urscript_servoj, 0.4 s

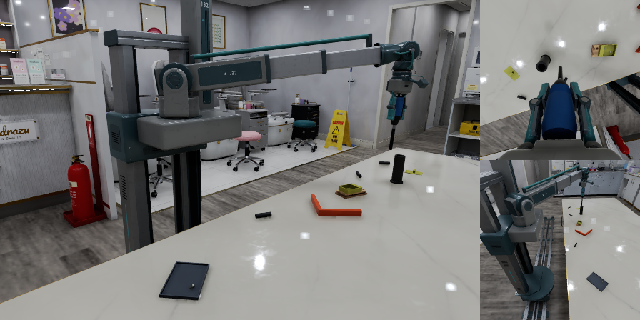R joints -50 97 175 177 -1 -99 69, 568 610 271, 0 -4 -100, -33 -94 3, 36. Torso joints 671. Base. Camera 1033 -630 425, -70 66 -27, 69 73 0
servoj([-0.8713, 1.6916, 0.175, 0.177, -0.0238, -1.7226, 1.2074])
rq_move(159)
set_torso([0.671])
set_base([0.000, 0.000, 0.0000])

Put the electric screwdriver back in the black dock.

servoj([-0.8963, 1.6461, 0.197, 0.200, -0.0033, -1.6486, 1.2354])
rq_move(203)
